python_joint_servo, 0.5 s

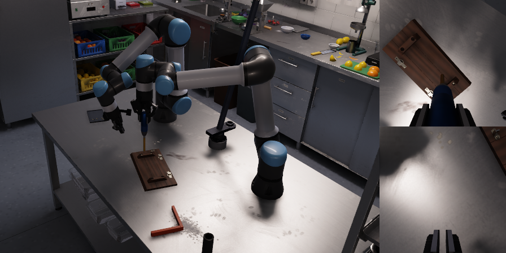R joints -4 5 122 106 90 36, 422 -309 848, -36 3 -93, 60 77 -21, 8. L joints 40 14 85 101 90 70, 432 -62 1031, 1 0 -100, 50 -87 1, 32. Camera 1267 1269 1892, -56 -67 -50, -79 62 5
right.servo_j([-0.066, 0.088, 2.136, 1.851, 1.568, 0.633])
right.gripper.move(0.008)
left.servo_j([0.694, 0.246, 1.492, 1.756, 1.574, 1.219])
left.gripper.move(0.032)

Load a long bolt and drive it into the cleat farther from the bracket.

right.servo_j([-0.294, -0.017, 2.290, 2.131, 1.726, 0.590])
right.gripper.move(0.009)
left.servo_j([0.699, 0.246, 1.489, 1.755, 1.586, 1.224])
left.gripper.move(0.023)
